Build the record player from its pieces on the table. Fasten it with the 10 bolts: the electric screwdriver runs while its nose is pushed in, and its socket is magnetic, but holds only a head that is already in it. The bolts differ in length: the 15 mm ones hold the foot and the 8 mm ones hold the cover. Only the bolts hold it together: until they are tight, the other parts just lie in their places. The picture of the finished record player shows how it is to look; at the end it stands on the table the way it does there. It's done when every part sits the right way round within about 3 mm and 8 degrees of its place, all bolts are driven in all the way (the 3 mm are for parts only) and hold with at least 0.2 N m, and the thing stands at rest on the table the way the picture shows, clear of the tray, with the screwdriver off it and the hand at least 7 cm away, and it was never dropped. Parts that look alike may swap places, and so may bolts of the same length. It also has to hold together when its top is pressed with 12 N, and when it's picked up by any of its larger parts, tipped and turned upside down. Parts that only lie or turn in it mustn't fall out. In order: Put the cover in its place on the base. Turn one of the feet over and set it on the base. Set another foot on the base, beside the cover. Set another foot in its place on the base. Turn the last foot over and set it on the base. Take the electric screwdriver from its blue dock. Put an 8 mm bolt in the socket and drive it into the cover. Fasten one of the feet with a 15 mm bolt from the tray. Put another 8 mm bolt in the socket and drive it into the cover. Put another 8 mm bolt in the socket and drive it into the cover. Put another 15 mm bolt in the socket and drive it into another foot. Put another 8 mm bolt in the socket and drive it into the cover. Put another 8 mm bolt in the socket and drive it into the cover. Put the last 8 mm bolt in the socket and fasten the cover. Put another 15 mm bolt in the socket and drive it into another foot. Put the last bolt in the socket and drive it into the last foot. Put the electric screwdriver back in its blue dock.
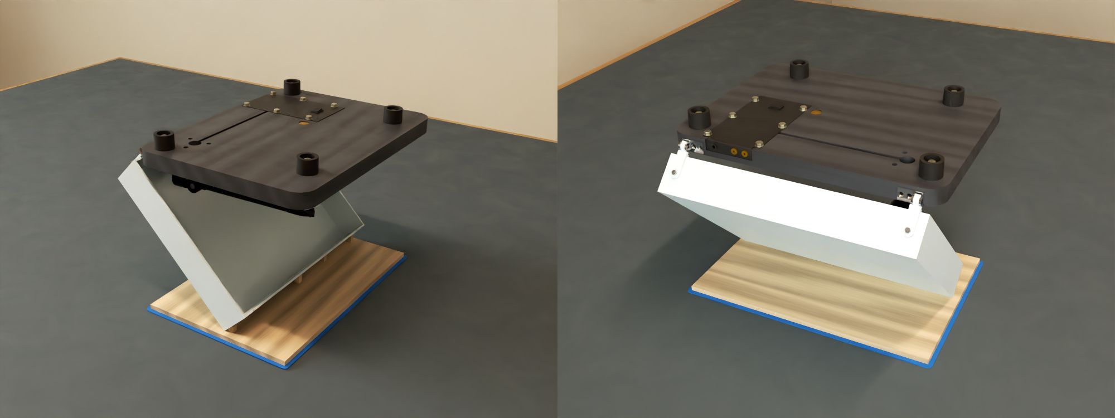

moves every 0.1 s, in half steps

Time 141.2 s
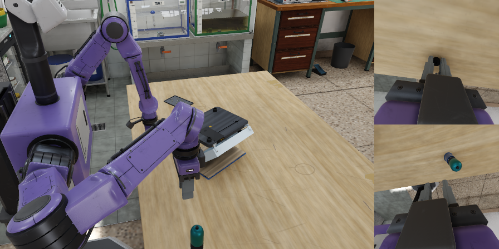C533 R498646387501600500522500403030e446598322 L458705517499600499520499402018e438570512

L500500500500500500494
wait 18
R498500504503498501500 L500498500
R496500512508496502500 L500492500
R492502527517492503500e504524492 L501480497
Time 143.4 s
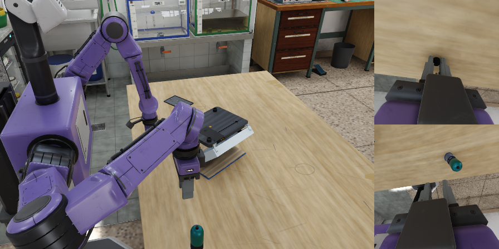C533 R498646388501600501523501403030e446598322 L458705517499600499520499402018e437570512

R487502548529486504500 L503466493497498499500
R480504570545478506500 L505450482492492498500
R473504591559472506500 L511432466483486497500
R468502606568468504500 L518418444471476496500
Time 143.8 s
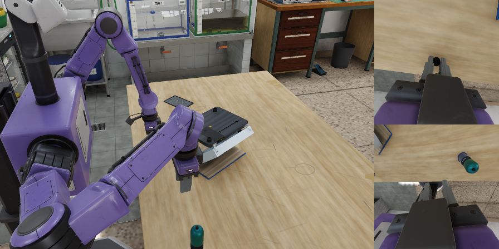C533 R496646397497598519532519407030e446603321 L459699515500600496523496403018e432566512

R470500615574466503500 L528408420456468496500
R469498618577466499500 L534404404442462496500
R468498616580468496500 L536402393430460497500
R467496615580470494500 L535402391422462500500
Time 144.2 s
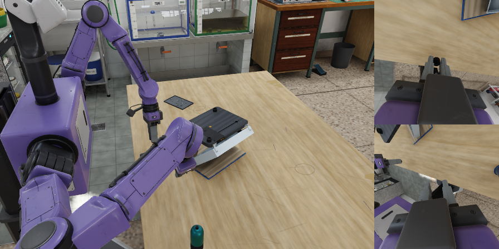C533 R491647414490584553547552428030e446609319 L463685503505596472539473412018e419561523

R466492613581472491500 L535402391418464500500
R469490611581476488500 L534404394416466504500
R471490610582478485500 L537404398414470505500
R474492607584482484500 L536404400412472509500
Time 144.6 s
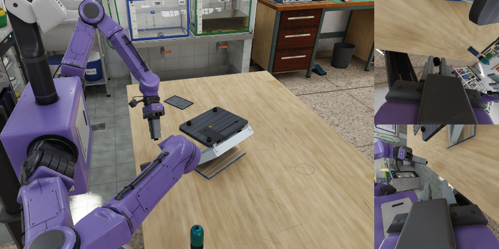C533 R486646431483556581558572462030e447613318 L468671486513577437554442439018e411567543

R473492606582486483500 L535404406412476509500
R475492599580492482500 L534406411411478512500e500618607
R478494588572496482500 L532406420411482512500
R482494573560498486500 L531410425412486514500
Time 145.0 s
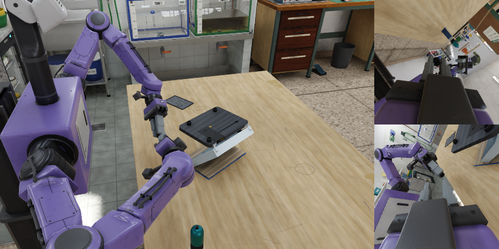C533 R482644447480521596566575498030e454617322 L472657472518543412563426476018e411583559

R487496555546500490500 L528418435419490512500
R492496537532500493500 L524430447429492510500
R495498521519500496500 L520448462445494508500
L513464477463494506500
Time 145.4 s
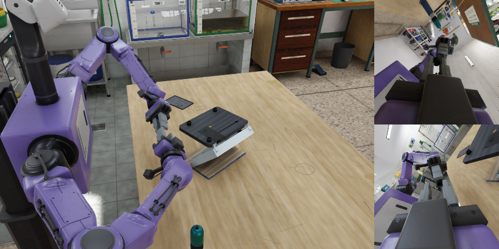C533 R480644454480502598570570513030e459623325 L476646462520508402568427508018e415599567

L508480487
hold
L502496499496500501500
L500500500
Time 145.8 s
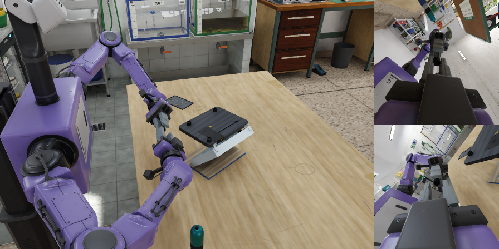C533 R480644454480500598570570514030e460623326 L477643461521500402569429515018e416603567

hold
hold
hold
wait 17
R500498500500500500493
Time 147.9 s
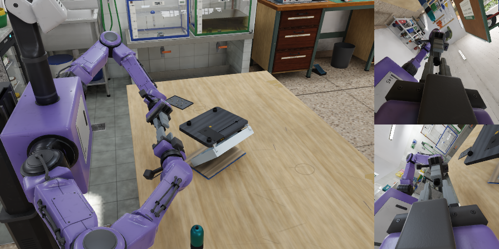C533 R480644454480500598570570514030e460623326 L477643461521499402569429515018e417603567

R499498503
R498498508
R498500511
R497500514
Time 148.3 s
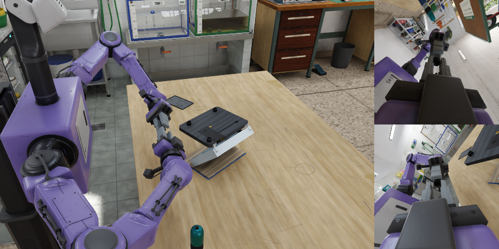C533 R480643455480500598570570514023e460623326 L477643461521499402569429515018e417603567

R497500514
R496500515
R496500515
R496500515
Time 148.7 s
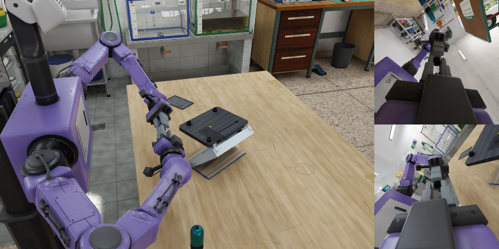C533 R480643458480500598570570514023e462623328 L477643461521499402569429515018e417603567

R496500512
R497500509
R497498507
R497498507
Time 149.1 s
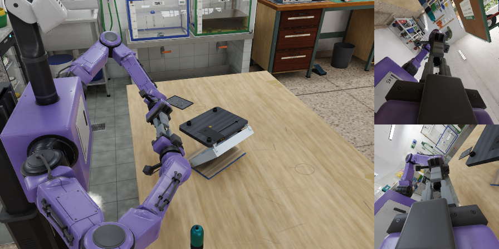C533 R479643459480500598570570514023e463623329 L477643461521499402569429515018e417603567

R499498506
R499498506
R499500506
R499500506
